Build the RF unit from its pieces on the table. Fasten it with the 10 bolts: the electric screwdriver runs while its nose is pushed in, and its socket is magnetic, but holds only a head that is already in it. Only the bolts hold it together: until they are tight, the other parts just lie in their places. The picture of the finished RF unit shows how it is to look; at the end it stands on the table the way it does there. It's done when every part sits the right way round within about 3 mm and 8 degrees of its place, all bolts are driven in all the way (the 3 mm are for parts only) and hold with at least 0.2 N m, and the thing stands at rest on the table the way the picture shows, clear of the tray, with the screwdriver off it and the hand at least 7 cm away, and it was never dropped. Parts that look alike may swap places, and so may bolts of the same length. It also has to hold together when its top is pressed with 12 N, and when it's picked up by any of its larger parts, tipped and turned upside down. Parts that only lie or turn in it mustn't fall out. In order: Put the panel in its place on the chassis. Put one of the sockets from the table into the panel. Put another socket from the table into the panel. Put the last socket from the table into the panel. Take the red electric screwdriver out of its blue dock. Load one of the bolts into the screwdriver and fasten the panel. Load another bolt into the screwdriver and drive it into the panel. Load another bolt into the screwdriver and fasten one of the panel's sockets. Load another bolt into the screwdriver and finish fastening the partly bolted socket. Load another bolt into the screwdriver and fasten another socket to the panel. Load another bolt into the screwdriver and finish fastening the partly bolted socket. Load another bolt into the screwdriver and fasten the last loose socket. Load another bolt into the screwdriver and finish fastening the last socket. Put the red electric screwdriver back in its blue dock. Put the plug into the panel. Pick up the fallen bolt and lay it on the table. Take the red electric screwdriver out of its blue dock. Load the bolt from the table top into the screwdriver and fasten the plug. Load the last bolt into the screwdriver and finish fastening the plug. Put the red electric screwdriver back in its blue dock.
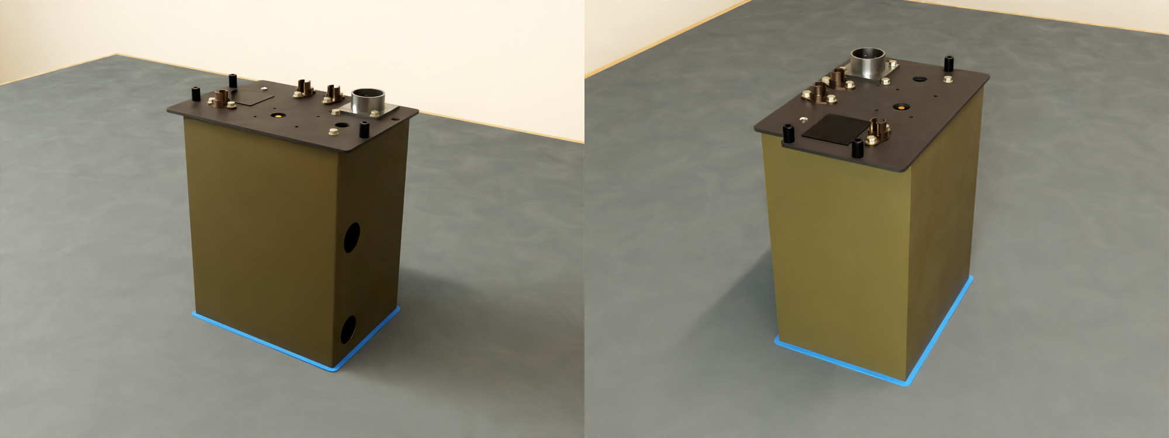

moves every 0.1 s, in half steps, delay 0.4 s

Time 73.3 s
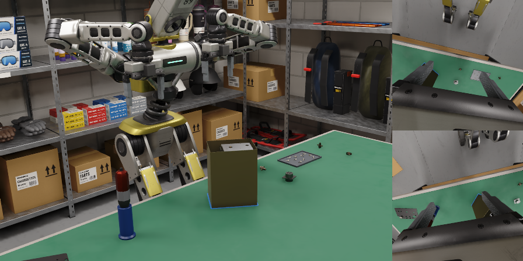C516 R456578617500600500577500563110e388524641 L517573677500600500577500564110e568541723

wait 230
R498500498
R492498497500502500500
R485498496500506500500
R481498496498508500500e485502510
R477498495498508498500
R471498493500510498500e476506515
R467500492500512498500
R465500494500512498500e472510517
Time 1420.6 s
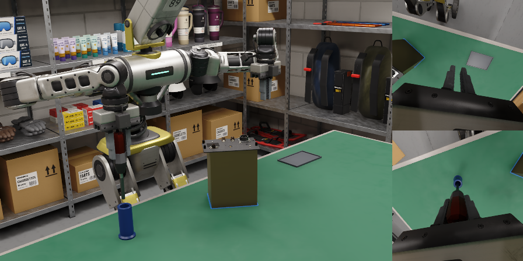C516 R444597544500600500581500559033e376555564 L558590661500600500576500566013e568567725

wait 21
R500502500
R500508500
R500522500e496498502
R502534500
R502548500
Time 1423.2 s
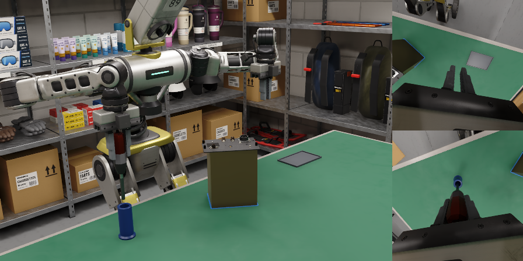C516 R444597544500600500581500558033e376555564 L558590661500600500576500565013e568567725

R500562502
R500566504
R500564502
R500554500
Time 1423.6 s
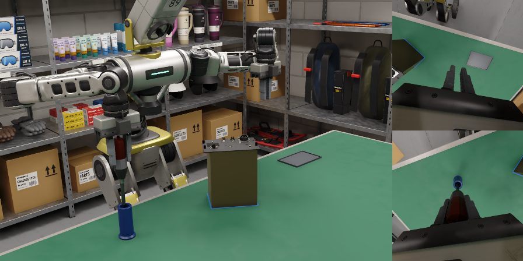C516 R444602544500600500581500558033e376556565 L558590661500600500576500565013e568567725

R502542500
R502528500
R498516502
R498508500
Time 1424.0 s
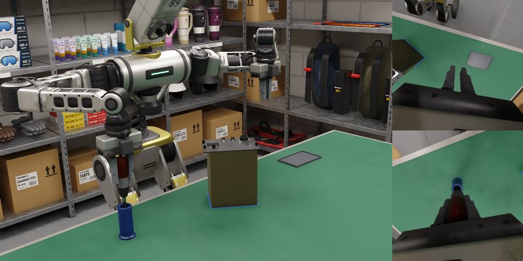C516 R445616544500600500581500558033e376559565 L558590661500600500576500565013e568567725

R500504500
hold
hold
hold
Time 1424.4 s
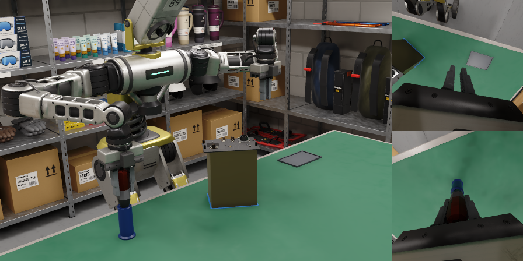C516 R445623544500600500581500558033e376560564 L558590661500600500576500565013e568567725

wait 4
R500502500500500500515
hold
hold
R500502500
hold
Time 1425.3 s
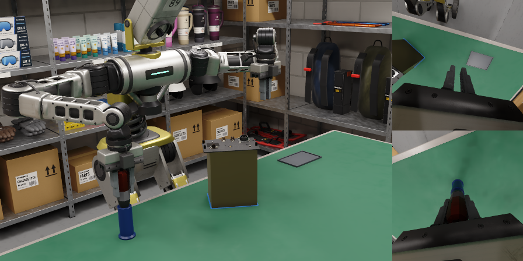C516 R444623544499600500581501558033e376561564 L558590661500600500576500566013e568567725

hold
hold
hold
hold
hold
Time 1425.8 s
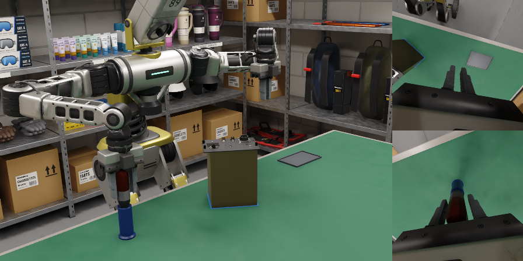C516 R445624544499600500581501558048e376561564 L558590661500600500576500566013e568567725

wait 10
R500496500
R500488500
R500476500
R500462502
R500448502
R502434502
R502430500
R500436500e502480500
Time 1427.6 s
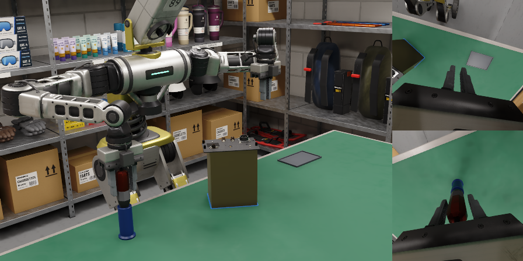C516 R445621544499600500581501558048e376560564 L558590661500600500576500565013e568567725

R498446500
R500462500
R502478500
R500490500
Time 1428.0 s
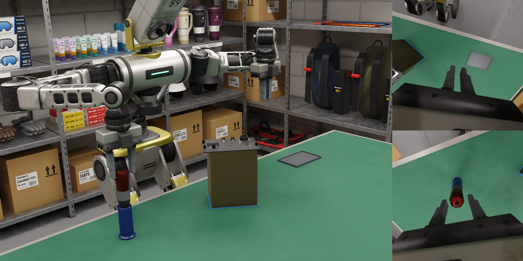C516 R445610545500600500581500558048e376558565 L558590661500600500576500565013e568567725

R500496500
hold
hold
hold
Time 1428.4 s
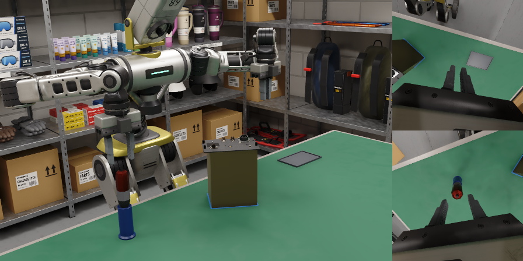C516 R445599545499600500581501558048e376555564 L558590661500600500576500565013e568566726

hold
hold
hold
hold
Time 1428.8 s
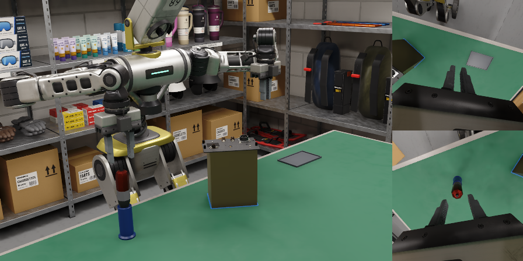C516 R445599545499600500581501558048e376555564 L558590661500600500576500565013e568566726

hold
hold
hold
hold
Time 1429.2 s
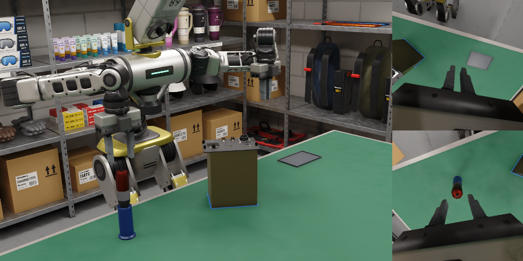C516 R445599545499600500581501558048e376555564 L558590661500600500576500565013e568566726

done
